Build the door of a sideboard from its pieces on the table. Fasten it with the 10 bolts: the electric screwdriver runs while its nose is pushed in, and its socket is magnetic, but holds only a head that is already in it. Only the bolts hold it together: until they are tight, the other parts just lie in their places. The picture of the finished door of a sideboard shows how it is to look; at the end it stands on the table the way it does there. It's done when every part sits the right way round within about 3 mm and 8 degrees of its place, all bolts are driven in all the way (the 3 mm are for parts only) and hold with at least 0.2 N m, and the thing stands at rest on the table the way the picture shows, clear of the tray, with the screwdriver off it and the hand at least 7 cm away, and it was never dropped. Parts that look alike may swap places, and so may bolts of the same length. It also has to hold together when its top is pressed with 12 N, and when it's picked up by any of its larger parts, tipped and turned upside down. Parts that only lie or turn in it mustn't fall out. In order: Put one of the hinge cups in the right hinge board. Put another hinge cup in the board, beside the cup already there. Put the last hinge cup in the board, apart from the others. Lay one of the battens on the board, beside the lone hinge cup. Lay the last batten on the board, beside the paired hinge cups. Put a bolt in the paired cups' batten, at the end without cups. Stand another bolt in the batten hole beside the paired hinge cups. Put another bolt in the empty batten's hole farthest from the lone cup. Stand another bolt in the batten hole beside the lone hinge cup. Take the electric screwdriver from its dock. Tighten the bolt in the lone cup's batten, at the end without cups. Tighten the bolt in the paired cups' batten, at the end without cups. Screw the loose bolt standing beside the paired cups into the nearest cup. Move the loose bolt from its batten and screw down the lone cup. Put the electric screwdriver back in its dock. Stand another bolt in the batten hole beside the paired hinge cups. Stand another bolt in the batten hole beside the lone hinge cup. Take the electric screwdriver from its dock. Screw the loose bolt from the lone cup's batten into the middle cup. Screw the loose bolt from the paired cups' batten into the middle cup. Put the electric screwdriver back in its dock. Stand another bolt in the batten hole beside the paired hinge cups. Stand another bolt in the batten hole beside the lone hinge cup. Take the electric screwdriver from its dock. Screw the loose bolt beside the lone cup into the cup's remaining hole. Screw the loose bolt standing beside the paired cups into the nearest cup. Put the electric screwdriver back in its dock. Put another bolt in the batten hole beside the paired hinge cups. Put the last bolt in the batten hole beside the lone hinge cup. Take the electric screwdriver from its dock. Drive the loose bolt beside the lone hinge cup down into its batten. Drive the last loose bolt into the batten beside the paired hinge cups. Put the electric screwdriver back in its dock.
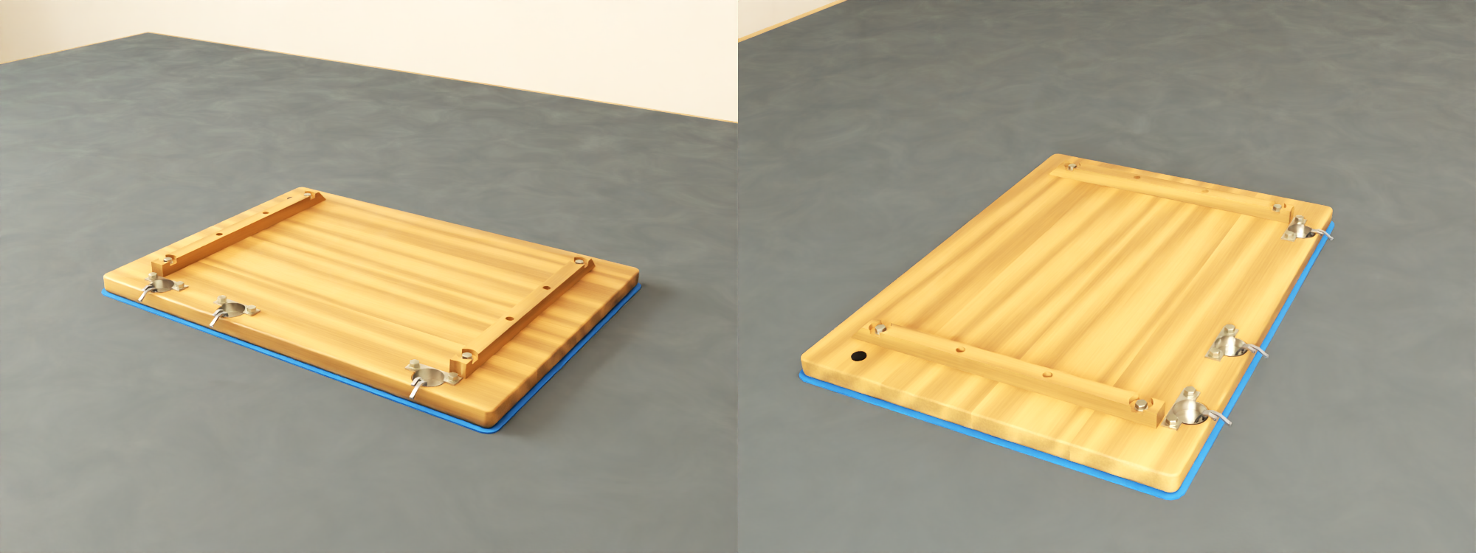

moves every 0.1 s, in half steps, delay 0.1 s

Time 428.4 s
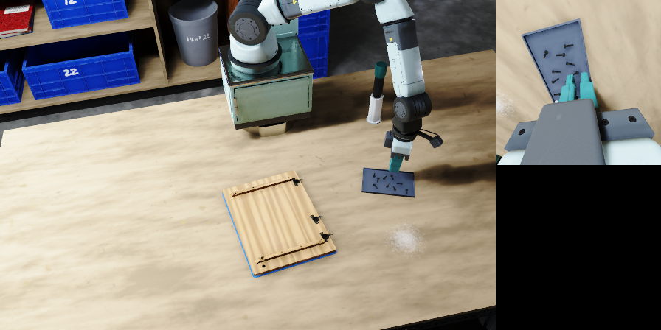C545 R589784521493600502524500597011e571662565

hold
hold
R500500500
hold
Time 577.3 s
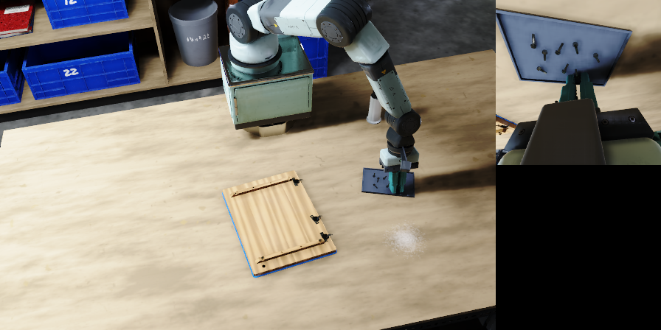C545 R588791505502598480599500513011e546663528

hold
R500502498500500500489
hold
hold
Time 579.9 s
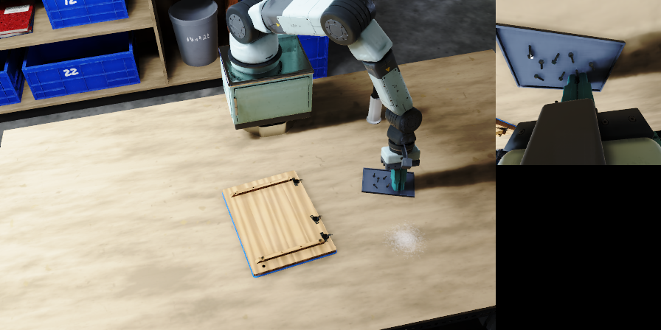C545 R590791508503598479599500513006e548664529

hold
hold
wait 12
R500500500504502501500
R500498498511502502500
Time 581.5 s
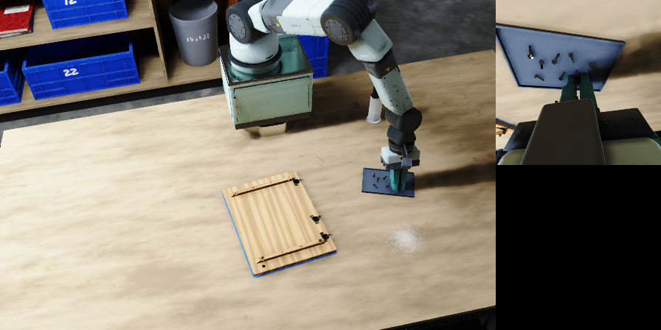C545 R590791508503598479599500513010e548664529

R499498496519502502500
R499500496527502502500
R500504498531504503500
R500504498530504503500
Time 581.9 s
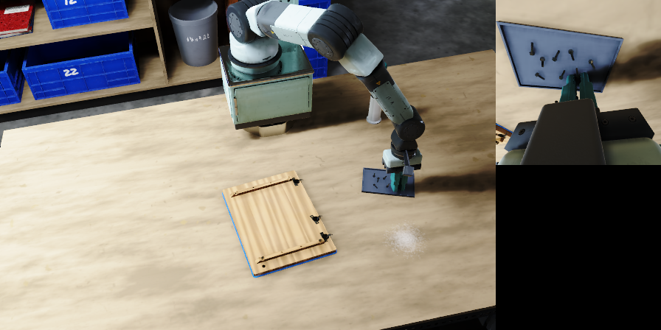C545 R590791507501600495599500511010e540668521

R500506500519502502500
R502506500508500500500
hold
hold
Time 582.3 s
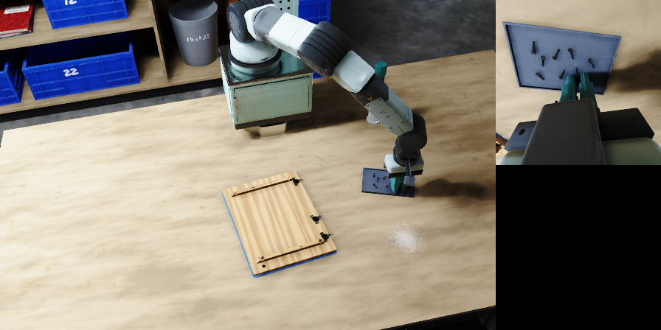C545 R590792507499600507600500510010e534675515

R500504500500500500490
hold
hold
hold
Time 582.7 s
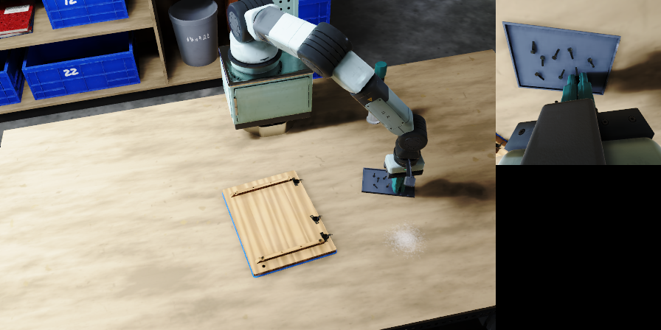C545 R590792507499600507600500510006e534676514

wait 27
R498500500
R498488500
R494474499500502500500
R483462496500506500500
R462460495500518502500
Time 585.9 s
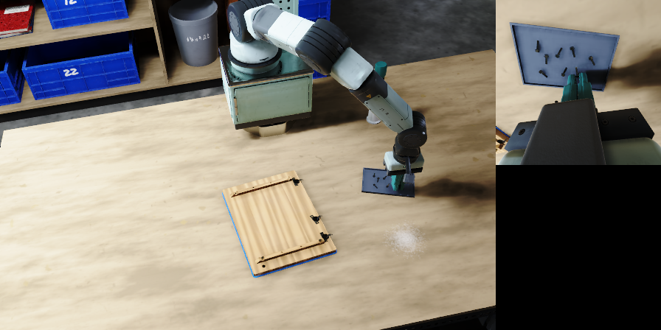C545 R589788507499600507600500509006e533673515

R437466496501536504500
R419472498502552510500
R416478499504556518500
R414482500505558523500
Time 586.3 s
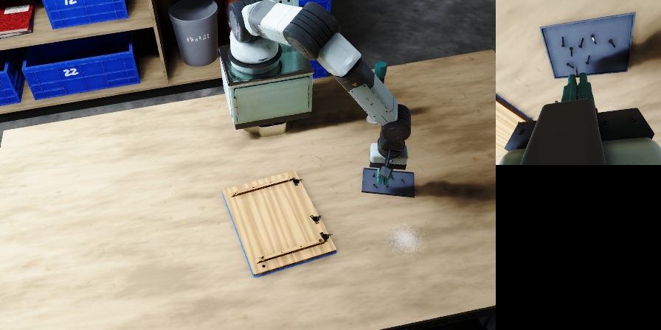C545 R575781506497600508598505480006e526663515

R414486500506556527500
R414486502507554529500
R416488501503554530500
R418490501501552533500
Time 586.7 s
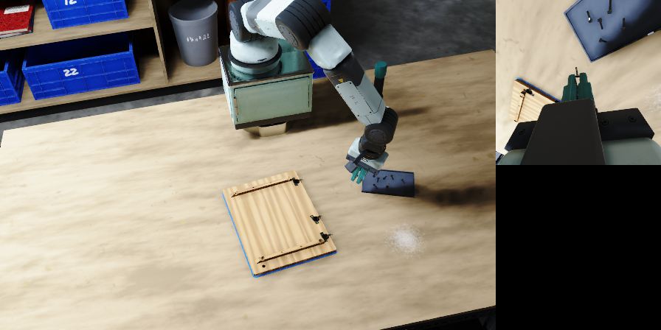C545 R557778506483597516579523444006e522657516

R418490503500550535500
R417490503498550535500
R417492505497548538500
R418492503495546540500
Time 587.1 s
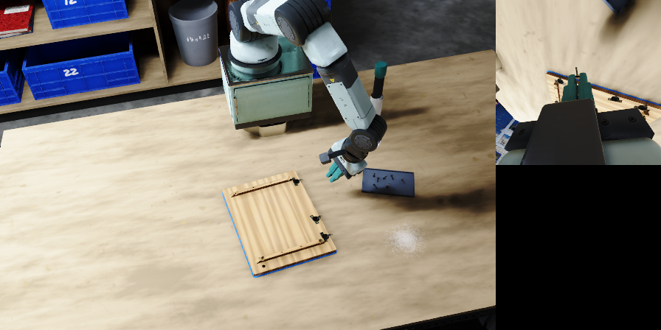C545 R540776507467591525545538420006e521655517

R420492500494546543500
R420492500492544543500
R418492503490542544500
R417492503486540546500
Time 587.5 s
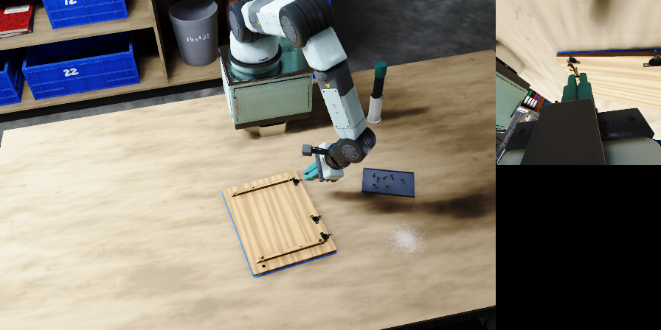C545 R523774508450580534504542409006e523656517

R420494502486536546500
R418494503485534551500
R418496501485532551500
R416500501484528553500
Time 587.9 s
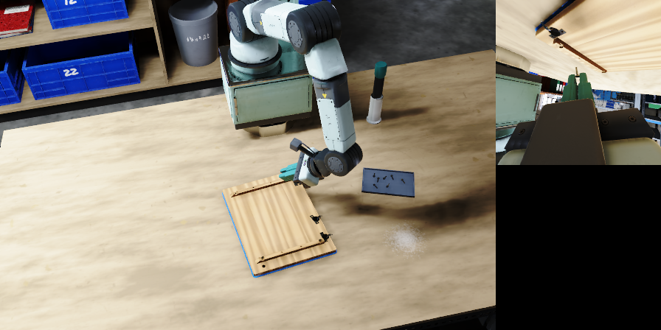C545 R505773508435564542467526409006e527661516

R415504497484524553500
R415508497489518550500
R415512495499508541500
R421516494507502531500
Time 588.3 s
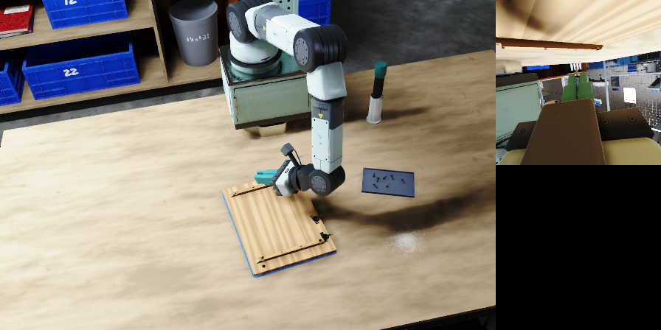C545 R488774508423541549447502415006e531673514

R433520493509500521500
R445524494507500513500
R462526497503498505500
R475522500
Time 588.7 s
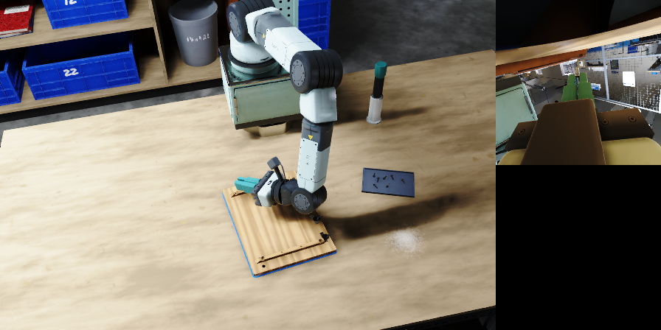C545 R474778507419528551447500415006e528687510

R487516499
R496510499
hold
hold
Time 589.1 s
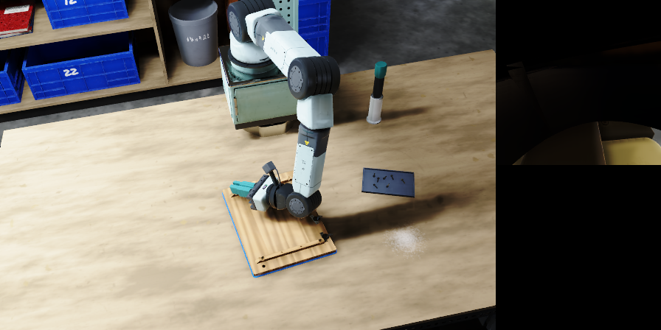C545 R472781507418527550448500415006e527690509

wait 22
R500500502
R500502502
R502504501
R502504500
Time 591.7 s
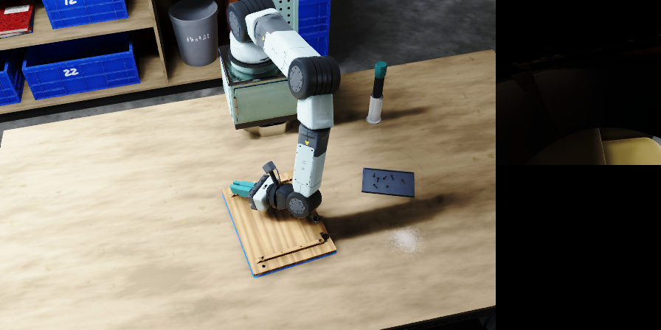C545 R472782507418528550448500415006e527690509

R500504500
R498504500
R500504500
hold
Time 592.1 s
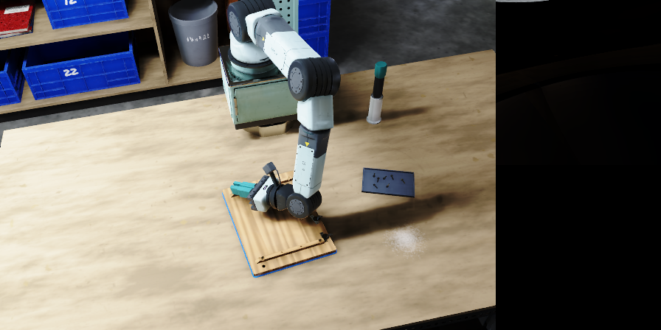C545 R472783507418528550448500415006e527691509

R500502500
R500502500
R500502500
R500502500
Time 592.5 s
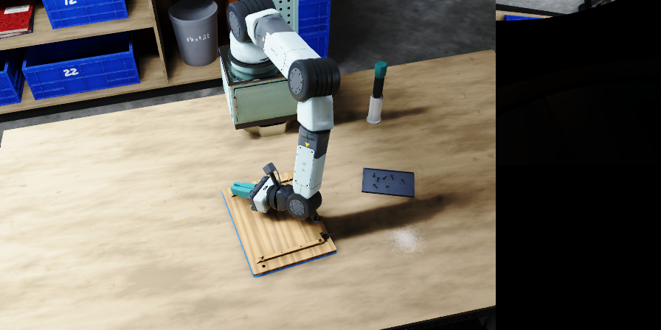C545 R472783507418528550448500415006e527692509

R500502500
R500502500
R500502500
R500502500
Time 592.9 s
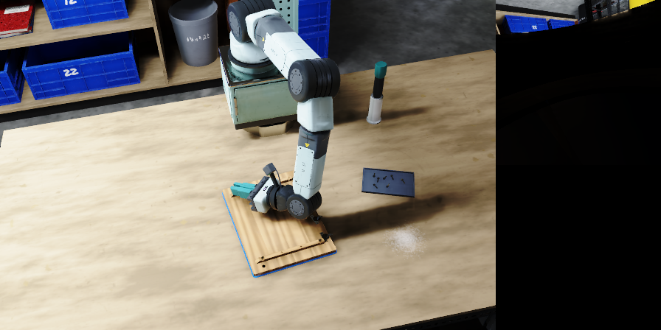C545 R472783507418528550448500415006e527692508

R500502500
R500502500
R500502500
hold
R500502500
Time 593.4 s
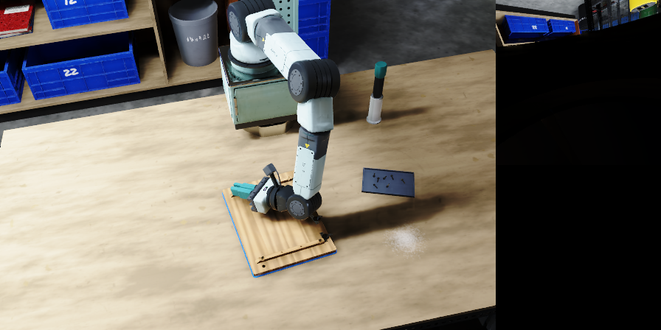C545 R472784507418527550448500415006e527692508

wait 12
R500500500
R500498500
hold
R500500500500500500515
R500500500500500500512
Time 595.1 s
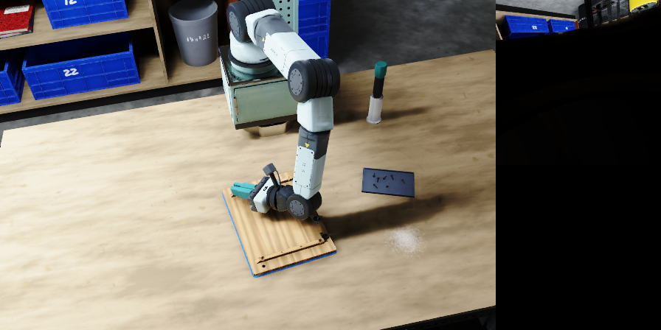C545 R472784507418528550448500415006e527692508

hold
hold
hold
hold
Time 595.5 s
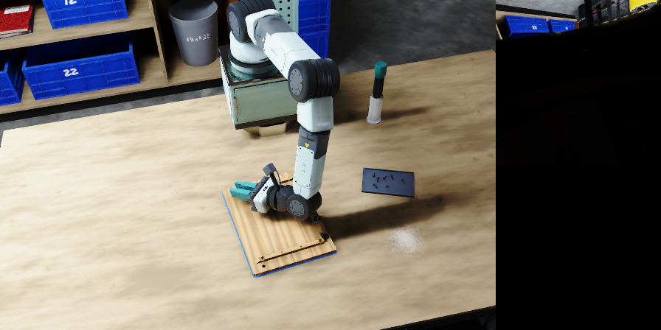C545 R472784507418528550448500415018e527692508

hold
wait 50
R501494498
R505482497
R518470496500500498500
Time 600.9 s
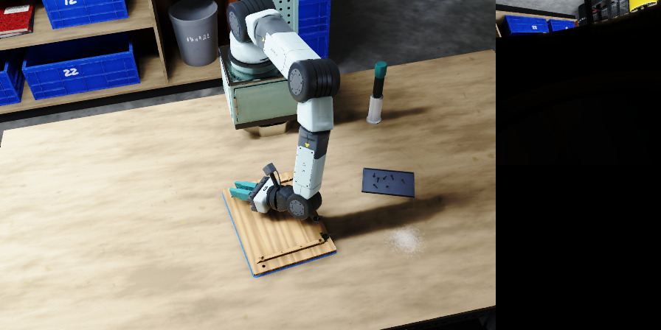C545 R472783507418528550448500415018e527692508

R532464497497500495500
R555464499494500483500
R577472503491498469493
R594480505494492456500
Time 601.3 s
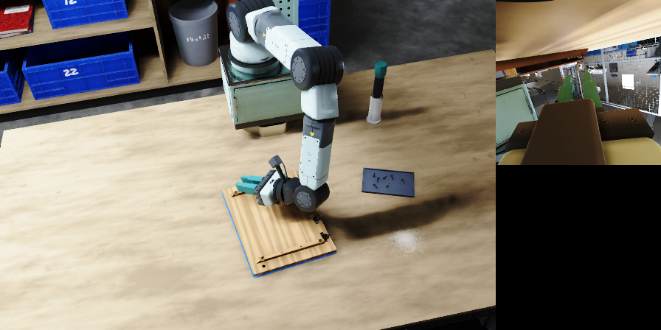C545 R481776506421536549448501415018e529678512

R602482505502486446500
R600488507507480441500
R603496509506476439500
R601500509507472443500
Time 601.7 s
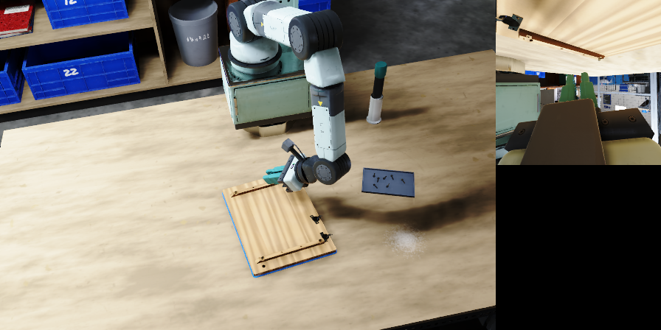C545 R500773507433561542460518410011e527663516

R603500511505466443500
R605502510503462444500
R603504511502460446500
R605508510500458449500
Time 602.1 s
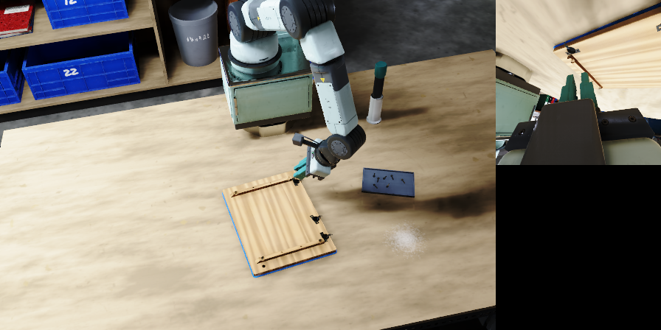C545 R521773509454583531492531405011e523652520

R603510509497456451500
R605512508495454454500
R607512508492454457500
R609514507490452459500
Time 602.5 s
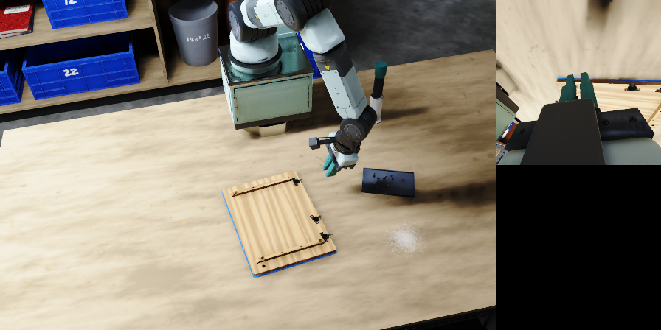C545 R543775511478596519533525409011e521648522

R609516509489450463500
R607518510491450471500
R603518509493454479500
R590520508495460487500
